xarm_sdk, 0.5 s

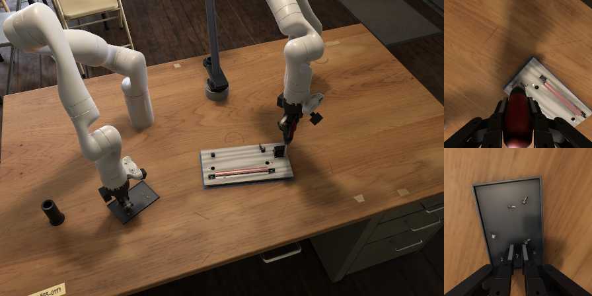R 438 -457 30, 0 0 -100, 94 33 0, 11. L 414 122 173, 1 2 -100, 50 -86 -1, 32. Camera 1155 -357 1109, -60 20 -77, 31 95 0
right.set_servo_cartesian([438.0, -456.8, 29.6, -180.0, 0.0, 109.5])
right.set_gripper_position(113)
left.set_servo_cartesian([414.2, 122.3, 172.6, -179.3, -0.7, 30.1])
left.set_gripper_position(321)

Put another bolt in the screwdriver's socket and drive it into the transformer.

right.set_servo_cartesian([438.8, -461.3, 38.3, -180.0, -0.1, 111.7])
right.set_gripper_position(119)
left.set_servo_cartesian([413.5, 122.7, 166.4, -179.7, -1.1, 30.1])
left.set_gripper_position(0)
